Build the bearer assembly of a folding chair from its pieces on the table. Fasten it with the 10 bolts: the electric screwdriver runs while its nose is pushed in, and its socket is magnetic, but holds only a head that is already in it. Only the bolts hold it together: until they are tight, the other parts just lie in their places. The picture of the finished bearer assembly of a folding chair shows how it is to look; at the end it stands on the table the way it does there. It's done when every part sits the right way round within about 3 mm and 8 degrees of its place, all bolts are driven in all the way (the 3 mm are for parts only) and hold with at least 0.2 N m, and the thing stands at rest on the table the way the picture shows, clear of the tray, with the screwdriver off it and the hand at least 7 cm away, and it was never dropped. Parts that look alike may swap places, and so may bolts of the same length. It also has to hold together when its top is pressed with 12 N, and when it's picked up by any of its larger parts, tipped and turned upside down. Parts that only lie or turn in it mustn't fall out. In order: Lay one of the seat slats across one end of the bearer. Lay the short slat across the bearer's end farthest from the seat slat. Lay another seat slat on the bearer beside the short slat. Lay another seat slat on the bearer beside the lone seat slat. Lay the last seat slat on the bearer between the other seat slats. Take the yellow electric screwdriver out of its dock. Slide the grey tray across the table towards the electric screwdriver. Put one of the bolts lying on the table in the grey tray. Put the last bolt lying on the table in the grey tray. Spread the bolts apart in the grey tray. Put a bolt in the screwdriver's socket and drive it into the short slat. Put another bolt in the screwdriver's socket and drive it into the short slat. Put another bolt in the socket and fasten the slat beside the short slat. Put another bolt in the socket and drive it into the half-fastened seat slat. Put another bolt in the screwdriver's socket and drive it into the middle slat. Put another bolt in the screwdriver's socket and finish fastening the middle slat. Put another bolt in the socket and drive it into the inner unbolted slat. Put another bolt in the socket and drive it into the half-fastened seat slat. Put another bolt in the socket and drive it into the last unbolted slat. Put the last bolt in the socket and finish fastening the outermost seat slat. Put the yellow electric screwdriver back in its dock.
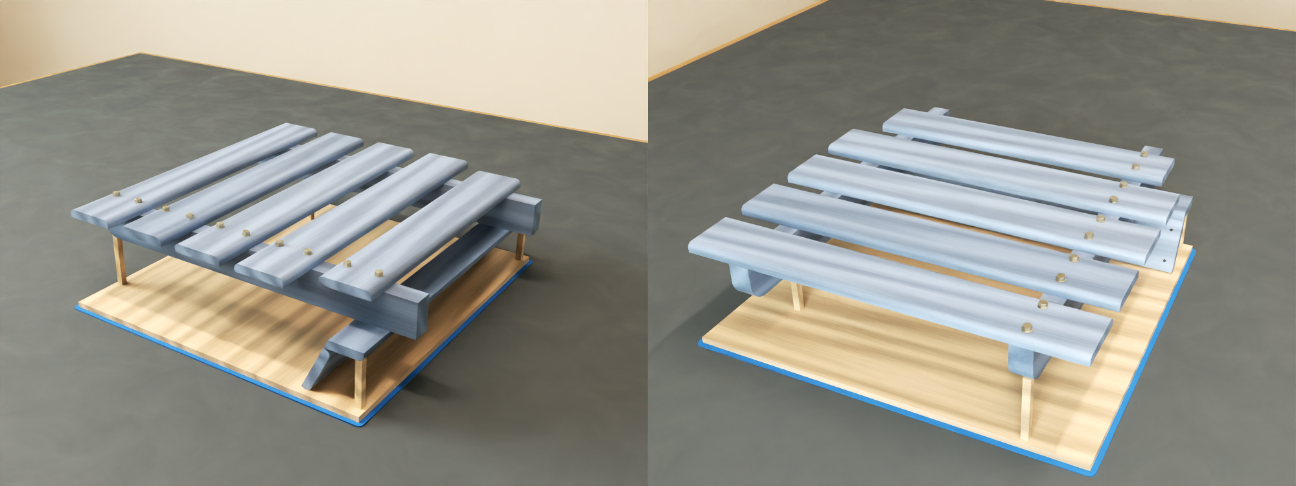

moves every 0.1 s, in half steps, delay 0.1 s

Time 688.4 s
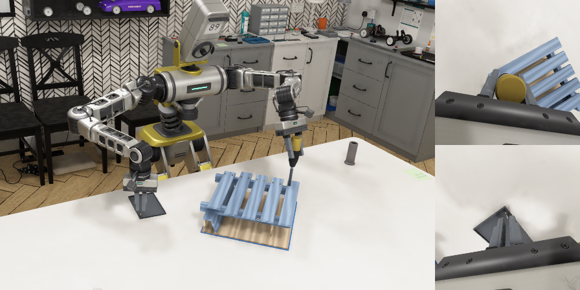C526 R456733596500600501400500497010e397670637 L588685623526590464419500441036e590646712

R500516496
R500512500
R500508500
hold
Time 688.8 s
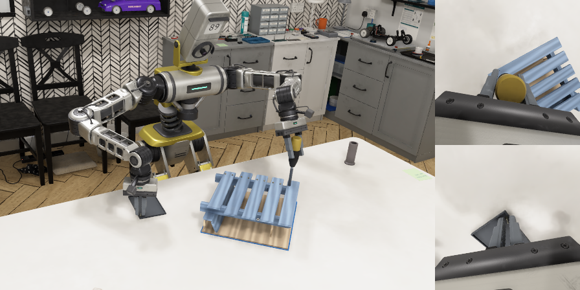C526 R456736595500600501400500497010e398672637 L588685623526590464419500441036e590646712

hold
R502500500500500500503
R502500500500500500503
R502500498500500500495
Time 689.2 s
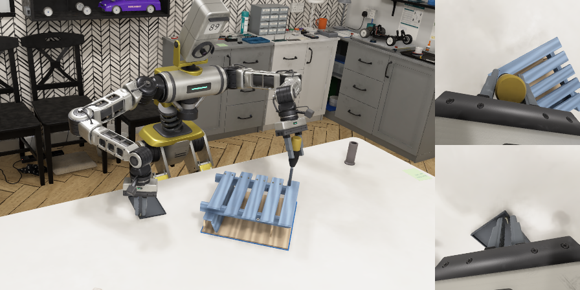C526 R456736595500600500400500497013e398672637 L588685623526590464419500441036e590646712

hold
R500502500
R500502500
hold
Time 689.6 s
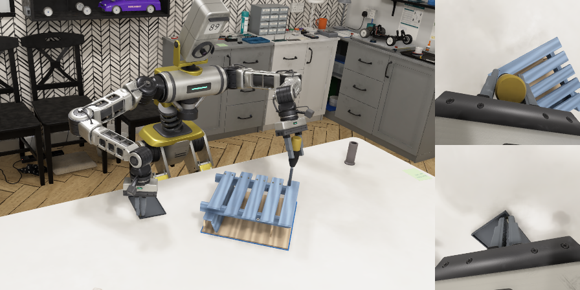C526 R456736595500600500400500496007e398672637 L588685623526590464419500441036e590646712

hold
hold
hold
hold
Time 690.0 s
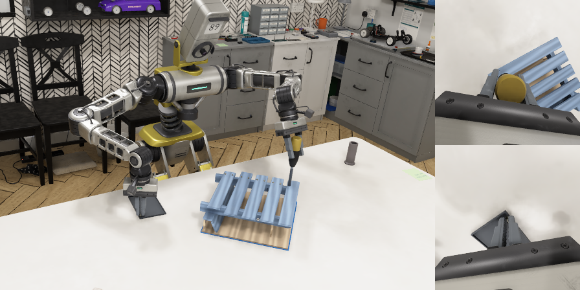C526 R456736595500600500400500497007e398672637 L588685623526590464419500441036e590646712

R502502504500498500500
R509500514500492500500
R513500520500488500500
R513500520500488502500
